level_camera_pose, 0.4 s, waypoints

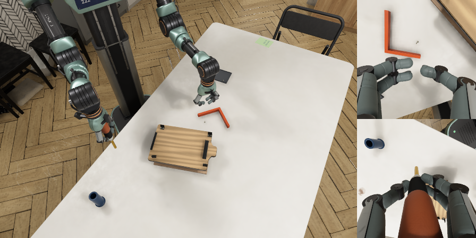R -316 778 458, 0 100 0, 12 0 99, 18, tips 0 -18 145, 12 16 145, -12 18 146. L 86 925 710, 0 100 1, -90 0 -43, 11, tips 0 15 130, 12 -14 131, -12 -14 131. Base. Camera 1088, -4 83 56, 100 5 0
R421694364500600500512500599018t500500500i500500500m500500500 L522731428500600501410500457011t500500500i500500500m500500500 B500500500

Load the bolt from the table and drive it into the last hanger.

R421700365500600500512500599003t500531484i500479491m500472487 L522737428500600501410500457011t500499500
